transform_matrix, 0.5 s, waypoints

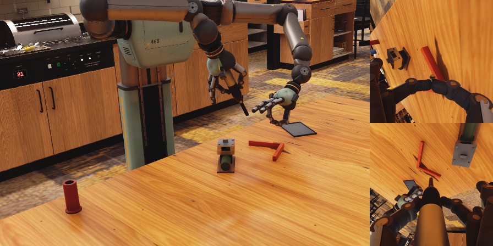R 528 26 262, -10 49 -86, -52 -76 -38, 25, tips 0 -22 144, 23 78 145, 0 20 146, -23 77 145. L 466 245 73, 12 -74 -67, 14 68 -72, 0, tips 0 9 129, 23 -82 143, 0 -6 130, -23 -82 143. Base. Camera 1766 -872 660, -82 47 -32, 51 86 -6
right matrix: 0.848 -0.522 -0.097 0.528 -0.414 -0.765 0.493 0.026 -0.332 -0.378 -0.864 0.262; gripper: 0.025; thumb: 0.000 -0.022 0.144; index: 0.023 0.078 0.145; middle: 0.000 0.020 0.146; ring: -0.023 0.077 0.145
left matrix: -0.984 0.138 0.117 0.466 0.008 0.678 -0.735 0.245 -0.180 -0.722 -0.668 0.073; gripper: 0.000; thumb: 0.000 0.009 0.129; index: 0.023 -0.082 0.143; middle: 0.000 -0.006 0.130; ring: -0.023 -0.082 0.143
base: 0.000 0.000 0.000

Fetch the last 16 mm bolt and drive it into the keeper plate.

right matrix: 0.845 -0.524 -0.104 0.528 -0.415 -0.767 0.490 0.026 -0.336 -0.371 -0.866 0.263; gripper: 0.010; thumb: 0.000 0.005 0.132; middle: 0.000 -0.021 0.122
left matrix: -0.745 -0.650 0.151 0.488 -0.341 0.177 -0.923 0.185 0.573 -0.739 -0.353 0.083; thumb: 0.000 0.007 0.127; middle: 0.000 -0.003 0.128
base: 0.000 -0.001 0.000
